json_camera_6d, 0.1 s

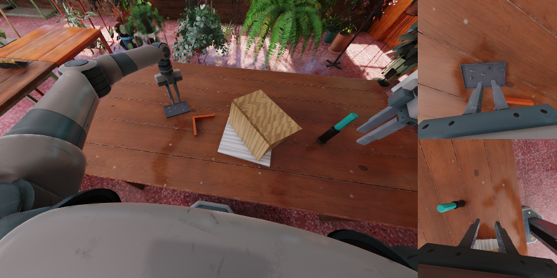R 513 -14 461, 0 53 85, -50 74 -46, 44. L -192 -219 820, 12 70 70, 89 -38 23, 24. Base. Camera 643, 0 -53 -85
{"right": {"position": [0.513, -0.014, 0.461], "rotation": [0.867, 0.421, -0.266, -0.498, 0.736, -0.458], "gripper": 0.044}, "left": {"position": [-0.192, -0.219, 0.820], "rotation": [-0.432, -0.600, 0.673, 0.894, -0.381, 0.234], "gripper": 0.024}, "base": [0.000, 0.000, 0.000]}

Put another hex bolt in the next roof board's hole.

{"right": {"position": [0.513, -0.014, 0.461], "rotation": [0.867, 0.421, -0.265, -0.498, 0.736, -0.458], "gripper": 0.044}, "left": {"position": [-0.192, -0.218, 0.821], "rotation": [-0.075, -0.636, 0.768, 0.997, -0.069, 0.040], "gripper": 0.024}, "base": [0.000, 0.000, 0.000]}
